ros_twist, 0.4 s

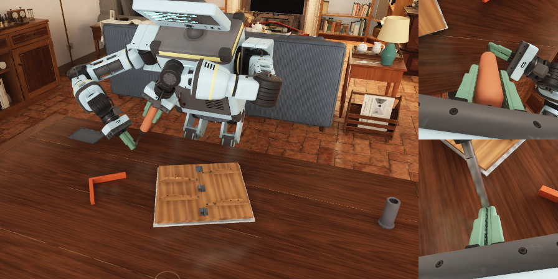R 455 -141 68, 12 71 -69, 98 -17 0, 2. L 472 -38 223, -8 -50 -86, 3 -87 50, 32. Base. Camera 1484 552 784, -82 -29 -50, -34 94 1

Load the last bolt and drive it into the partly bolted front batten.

right_twist: {linear: {x: -0.002, y: -0.001, z: -0.001}, angular: {x: 0.00, y: 0.00, z: 0.00}}
right_gripper: {position: 0.017}
left_twist: {linear: {x: -0.001, y: 0.002, z: 0.002}, angular: {x: 0.00, y: 0.00, z: 0.00}}
left_gripper: {position: 0.000}
cmd_vel: {linear: {x: 0.000, y: 0.000}, angular: {z: 0.000}}
